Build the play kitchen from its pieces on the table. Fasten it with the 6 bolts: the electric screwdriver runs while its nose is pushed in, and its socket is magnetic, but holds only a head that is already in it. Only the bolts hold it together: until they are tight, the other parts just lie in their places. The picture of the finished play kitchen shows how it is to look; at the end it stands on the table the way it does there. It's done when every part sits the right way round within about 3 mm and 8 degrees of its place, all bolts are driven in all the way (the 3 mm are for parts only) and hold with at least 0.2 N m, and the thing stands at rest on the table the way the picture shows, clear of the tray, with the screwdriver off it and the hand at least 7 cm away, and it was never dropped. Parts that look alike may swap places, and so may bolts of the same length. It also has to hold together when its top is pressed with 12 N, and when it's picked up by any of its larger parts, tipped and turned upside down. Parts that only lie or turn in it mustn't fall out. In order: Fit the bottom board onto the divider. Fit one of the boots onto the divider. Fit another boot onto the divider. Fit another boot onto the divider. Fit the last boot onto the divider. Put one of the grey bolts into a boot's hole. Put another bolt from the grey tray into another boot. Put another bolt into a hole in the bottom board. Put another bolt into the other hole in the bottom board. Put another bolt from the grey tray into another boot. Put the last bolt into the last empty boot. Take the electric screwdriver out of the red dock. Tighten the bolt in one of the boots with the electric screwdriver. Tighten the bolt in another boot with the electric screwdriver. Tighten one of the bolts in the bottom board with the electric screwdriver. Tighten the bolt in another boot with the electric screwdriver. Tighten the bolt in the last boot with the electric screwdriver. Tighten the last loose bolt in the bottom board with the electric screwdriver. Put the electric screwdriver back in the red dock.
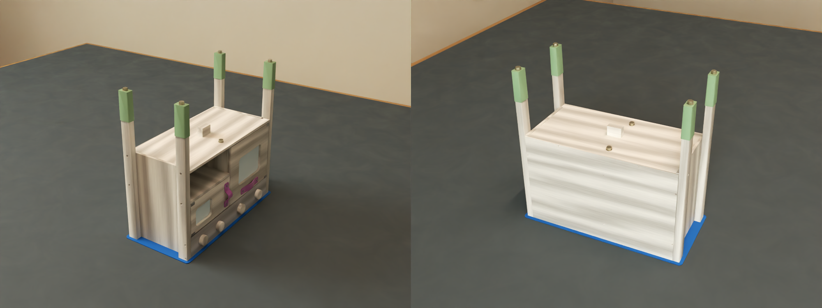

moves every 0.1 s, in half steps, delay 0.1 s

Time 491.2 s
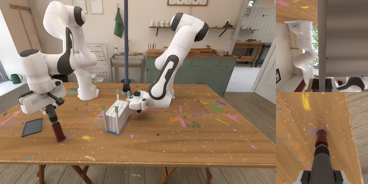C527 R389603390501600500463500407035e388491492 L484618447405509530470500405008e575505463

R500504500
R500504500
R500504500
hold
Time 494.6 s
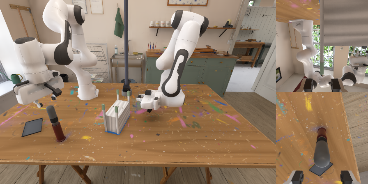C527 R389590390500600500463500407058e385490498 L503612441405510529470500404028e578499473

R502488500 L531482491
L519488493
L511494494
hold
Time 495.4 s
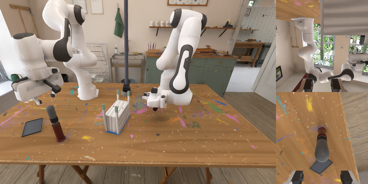C527 R390587390500600500463500407058e385489500 L511608439405509530470500405028e577496478

hold
hold
hold
hold
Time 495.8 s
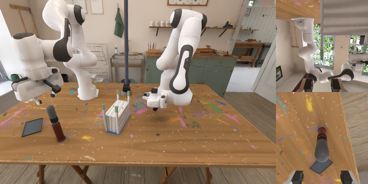C527 R390587390500600500463500407058e385489500 L511608439405509530470500405028e577497478

hold
hold
hold
hold
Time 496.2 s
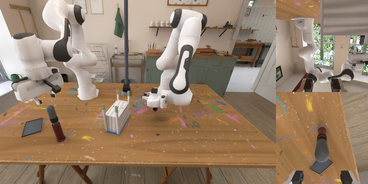C527 R390587390500600500463500407058e385489500 L511608439405509530470500405028e577497478

done
